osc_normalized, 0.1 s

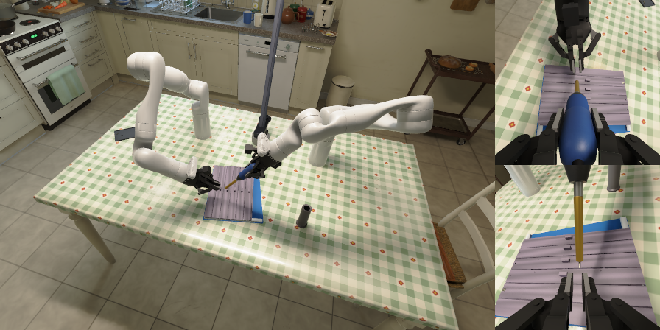R 475 -83 869, -37 67 -64, 93 29 -23, 11. L 459 65 998, 0 -58 -82, -95 -25 18, 33. Camera 1116 223 1705, -68 -18 -71, -29 96 4

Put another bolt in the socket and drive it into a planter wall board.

[-0.032, -0.123, 0.014, -0.103, 0.102, -0.124, 0.74, -0.025, -0.021, 0.001, 0.022, -0.005, -0.007, 0.99]
